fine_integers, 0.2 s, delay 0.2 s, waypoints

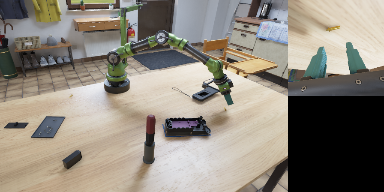R 681 -42 65, 52 7 -85, -14 99 0, 42. Camera 453 -982 584, -22 83 -52, 96 28 3
68119,-4213,6521,-1849,25887,472,4159

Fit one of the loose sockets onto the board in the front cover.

68035,-4251,4855,-1897,25774,498,4159
